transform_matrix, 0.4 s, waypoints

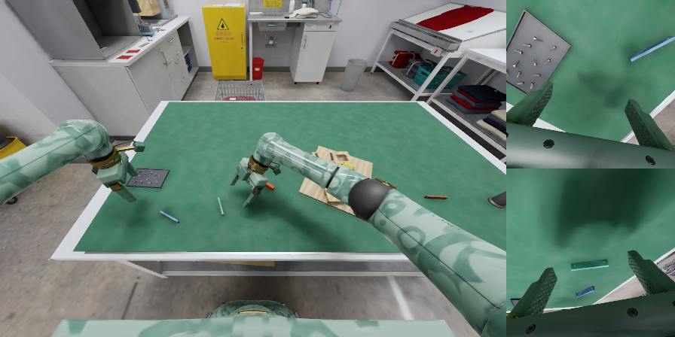R 483 49 57, -27 48 -83, -87 -50 -1, 96. L 477 404 113, 0 0 -100, -93 -36 -1, 97. Base. Head 0 50. Camera 155 0 579, 65 0 -76, 0 -100 0
right matrix: 0.417 -0.869 -0.268 0.483 -0.722 -0.496 0.482 0.049 -0.552 -0.008 -0.834 0.057; gripper: 0.096
left matrix: 0.359 -0.933 0.005 0.477 -0.933 -0.359 0.003 0.404 -0.001 -0.005 -1.000 0.113; gripper: 0.097
base: 0.000 0.000 0.000
head: 0.001 0.867

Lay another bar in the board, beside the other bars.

right matrix: 0.256 -0.933 -0.253 0.465 -0.660 -0.360 0.659 0.097 -0.706 -0.001 -0.708 0.043; gripper: 0.097
left matrix: 0.359 -0.933 0.004 0.477 -0.933 -0.359 0.002 0.404 -0.001 -0.005 -1.000 0.113
